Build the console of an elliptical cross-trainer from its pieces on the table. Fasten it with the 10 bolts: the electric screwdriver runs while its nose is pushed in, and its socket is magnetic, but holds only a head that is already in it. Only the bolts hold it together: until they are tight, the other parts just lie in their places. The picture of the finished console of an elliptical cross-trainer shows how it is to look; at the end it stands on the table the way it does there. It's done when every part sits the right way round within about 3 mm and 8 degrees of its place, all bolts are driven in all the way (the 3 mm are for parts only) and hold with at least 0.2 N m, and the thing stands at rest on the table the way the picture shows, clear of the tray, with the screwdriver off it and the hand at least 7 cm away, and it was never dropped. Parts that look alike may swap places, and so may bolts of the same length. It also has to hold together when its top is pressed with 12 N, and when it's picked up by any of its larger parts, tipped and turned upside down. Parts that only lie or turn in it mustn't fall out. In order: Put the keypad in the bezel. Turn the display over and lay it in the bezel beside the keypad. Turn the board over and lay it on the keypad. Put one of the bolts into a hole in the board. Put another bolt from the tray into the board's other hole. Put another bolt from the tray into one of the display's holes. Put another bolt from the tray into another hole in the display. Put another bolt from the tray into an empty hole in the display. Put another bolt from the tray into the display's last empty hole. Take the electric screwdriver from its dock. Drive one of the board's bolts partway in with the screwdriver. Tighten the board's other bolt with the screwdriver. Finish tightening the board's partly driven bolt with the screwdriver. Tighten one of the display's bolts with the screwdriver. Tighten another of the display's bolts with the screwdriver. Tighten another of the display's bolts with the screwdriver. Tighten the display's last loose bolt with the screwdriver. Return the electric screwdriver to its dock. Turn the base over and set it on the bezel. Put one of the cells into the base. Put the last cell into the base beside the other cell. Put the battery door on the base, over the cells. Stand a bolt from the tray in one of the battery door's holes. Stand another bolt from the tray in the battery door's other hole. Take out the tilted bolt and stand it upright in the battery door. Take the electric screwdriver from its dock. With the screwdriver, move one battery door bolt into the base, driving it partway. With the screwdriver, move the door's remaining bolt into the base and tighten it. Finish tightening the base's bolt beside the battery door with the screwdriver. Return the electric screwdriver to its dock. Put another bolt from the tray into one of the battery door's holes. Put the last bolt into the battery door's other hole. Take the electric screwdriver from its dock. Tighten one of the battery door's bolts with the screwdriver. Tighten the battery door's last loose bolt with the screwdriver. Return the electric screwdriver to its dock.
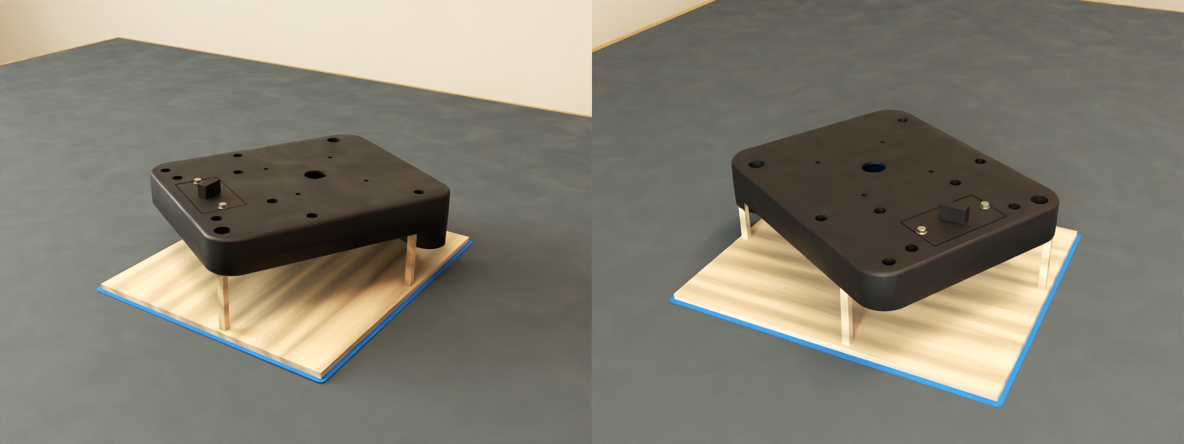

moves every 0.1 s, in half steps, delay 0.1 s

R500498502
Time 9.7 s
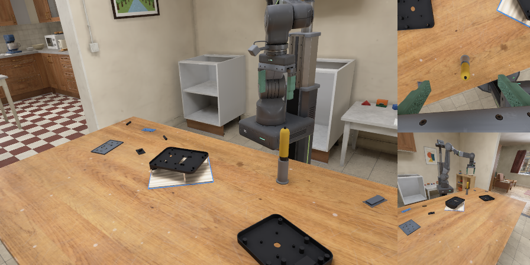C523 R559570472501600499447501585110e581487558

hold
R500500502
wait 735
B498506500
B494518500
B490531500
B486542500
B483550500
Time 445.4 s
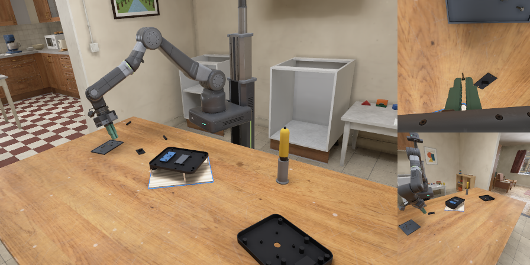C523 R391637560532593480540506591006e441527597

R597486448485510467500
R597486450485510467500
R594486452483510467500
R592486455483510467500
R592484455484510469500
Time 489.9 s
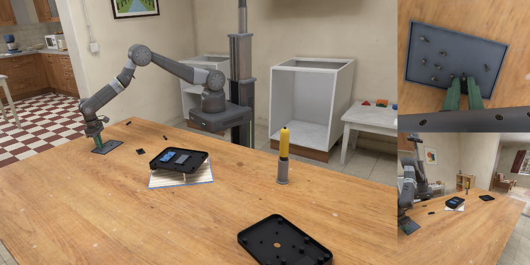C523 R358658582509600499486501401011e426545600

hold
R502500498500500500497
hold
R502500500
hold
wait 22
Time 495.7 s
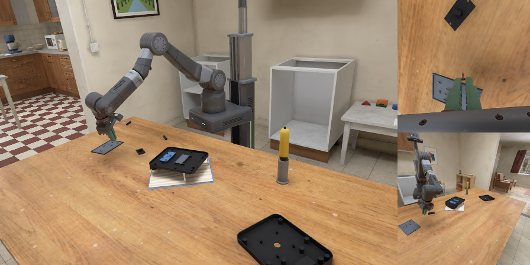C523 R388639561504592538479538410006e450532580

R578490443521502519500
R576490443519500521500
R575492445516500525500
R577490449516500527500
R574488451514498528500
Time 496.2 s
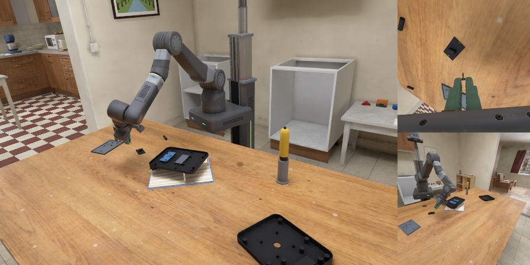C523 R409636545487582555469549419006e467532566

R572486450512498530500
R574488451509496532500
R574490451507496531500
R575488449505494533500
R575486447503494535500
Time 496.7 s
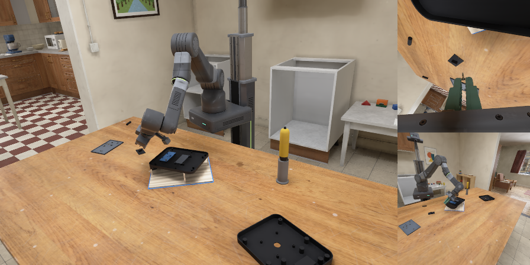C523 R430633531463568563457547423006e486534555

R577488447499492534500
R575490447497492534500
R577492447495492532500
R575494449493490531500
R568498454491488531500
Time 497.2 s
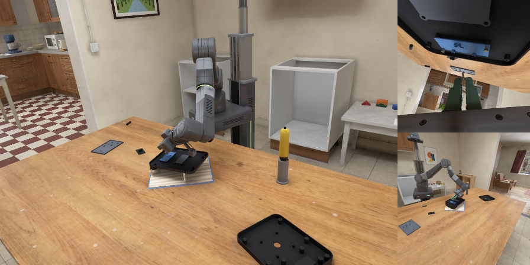C523 R452631515438552559449530419006e506541548

R559504460489488531500
R550510467487488530500
R543516472488488526500
R538520479489490521500
R528522486492492515500
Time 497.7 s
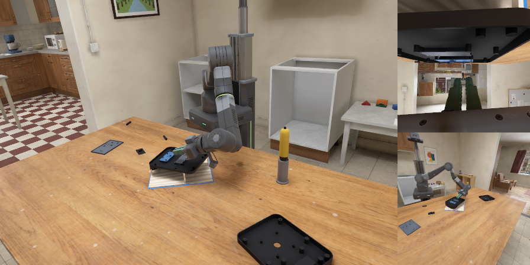C523 R468633504419537546453507412006e521549544

R515520492
R504514499
hold
R500500502
hold
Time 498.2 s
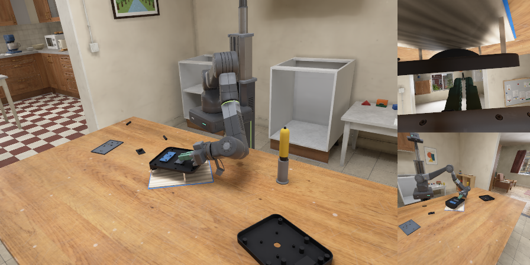C523 R472638502415533542456501410006e524554542

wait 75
R498504500
R495510495
R495512495
R498510500
hold
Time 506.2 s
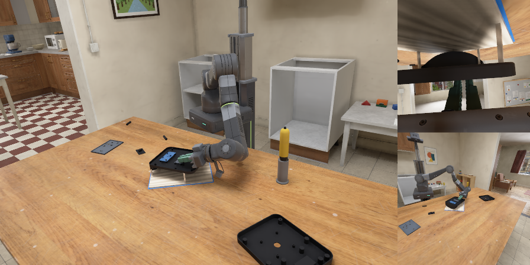C523 R471640501415533542456501410006e524557541

hold
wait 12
R500500502
R500504502
R500508502
hold
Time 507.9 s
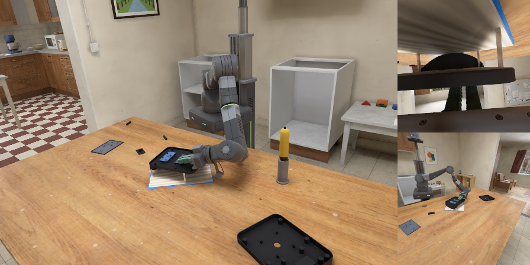C523 R471641501415533542456501410006e524557541

R500510502
hold
hold
R499510504498500498500
hold
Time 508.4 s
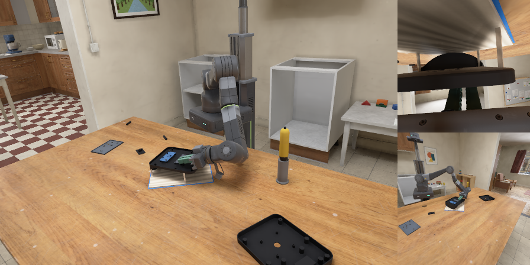C523 R471641501415532542456501410006e524558540

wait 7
R499508504
R499502504
R499496504
R499490504
R499488504
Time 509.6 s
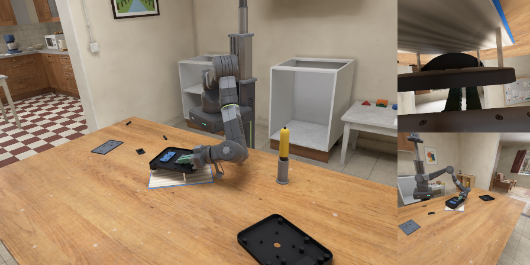C523 R471641501415532542456501410006e524557541

R499492504
hold
hold
hold
hold
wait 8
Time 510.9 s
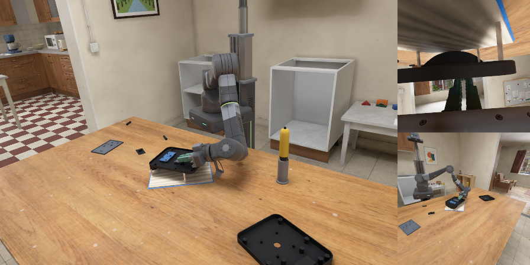C523 R471639501415533541456501410006e524556541

hold
hold
hold
hold
hold
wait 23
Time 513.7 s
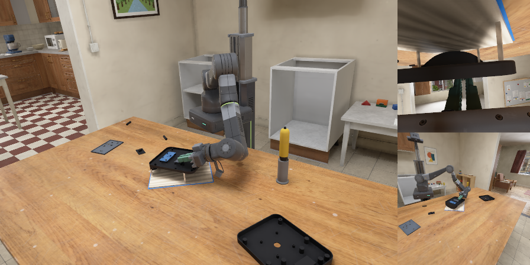C523 R471639501415533541456501410006e524556541

hold
hold
hold
hold
hold
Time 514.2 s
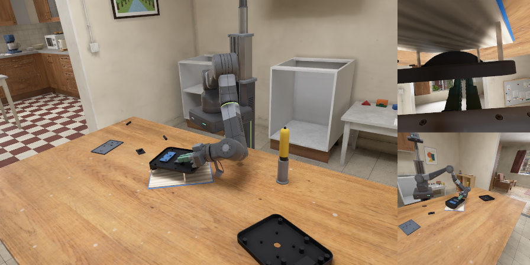C523 R471639501415533541456501410006e524556541

hold
hold
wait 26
R497504504
R497506504
hold
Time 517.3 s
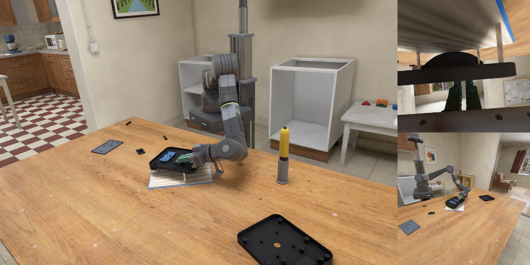C523 R470640501415533541456501410006e524556541

hold
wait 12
R498496502
R496494501
R496498501
hold
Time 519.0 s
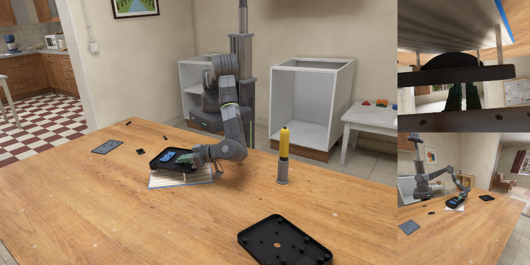C523 R470640501415533542456501410006e524556541

R498502502
hold
hold
hold
hold
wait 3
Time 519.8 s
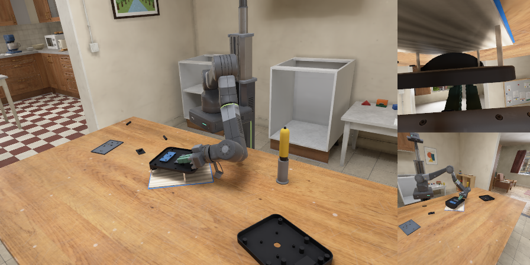C523 R470640501415533542456501410006e523557541

hold
hold
hold
hold
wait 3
R500498502
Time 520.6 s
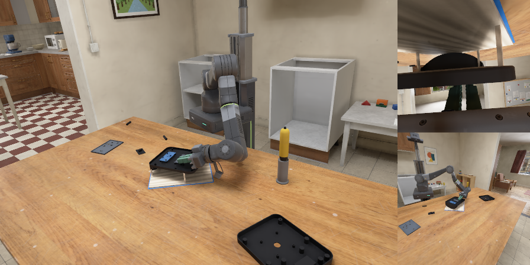C523 R470640501415533542456501410006e523557541

R502496502
R502496500
hold
hold
hold
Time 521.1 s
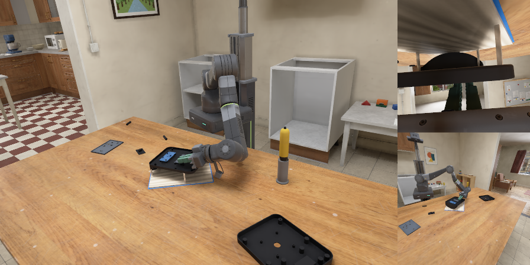C523 R470640501415533542456501410006e524557541

hold
hold
hold
hold
hold
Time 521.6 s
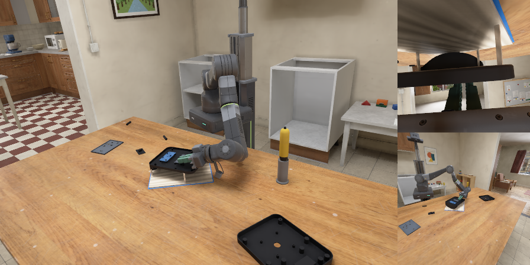C523 R470640501415533542456501410006e524557541

hold
hold
hold
hold
hold
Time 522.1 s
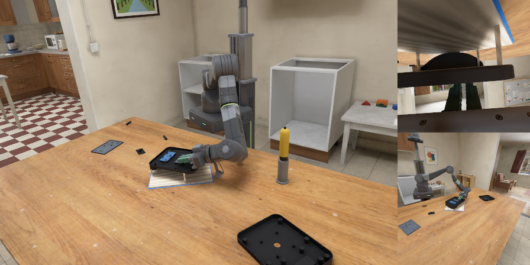C523 R470640501415533542456501410006e524557541

hold
R499502504
R499506504
R499506504
hold
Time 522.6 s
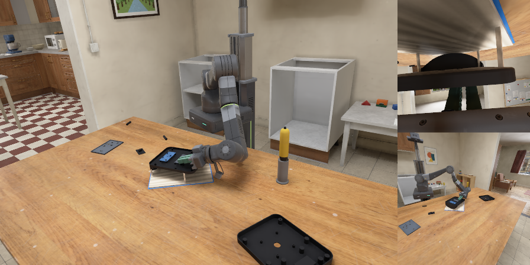C523 R470641501415533542456501410006e524557541

hold
hold
hold
hold
hold
hold
hold
hold
hold
hold
hold
hold
hold
hold
R500500502
hold
hold
R500502502
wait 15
R500500502
R500496502
R502498502
R502500502
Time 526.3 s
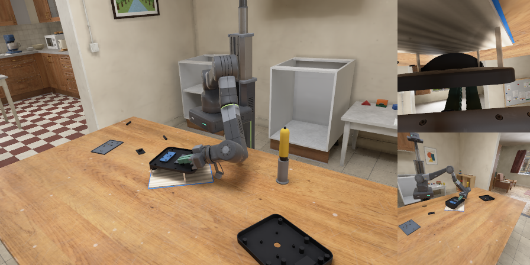C523 R470641501415533542456501410006e524557541

R502502502
hold
hold
hold
hold
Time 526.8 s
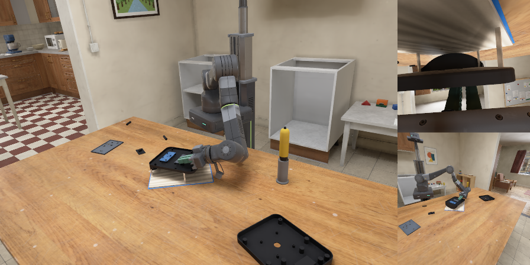C523 R471641501415533542456501410006e524557541

hold
hold
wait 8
R499498504
R499496504
R500498502
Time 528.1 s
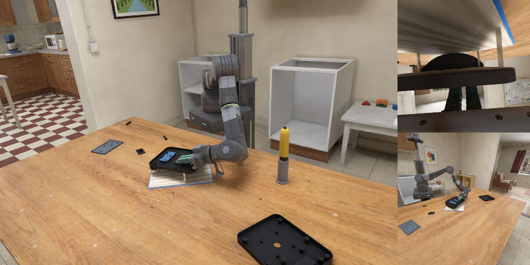C523 R471641501415533542456501410006e524557541

R500502502
hold
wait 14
R500496502
hold
R500498502
